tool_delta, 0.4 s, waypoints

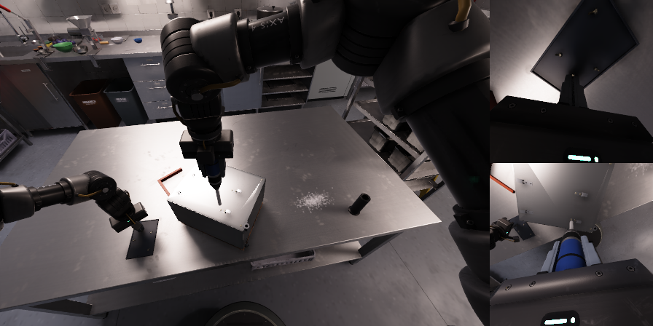R -81 371 316, 0 100 1, 100 0 0, 37. L -430 741 328, 1 100 0, -78 1 -62, 2. Base. Camera 1516, 0 73 68, 100 0 0

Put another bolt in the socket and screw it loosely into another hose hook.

R502502494500500500464 L502496469501500510498 B500500500
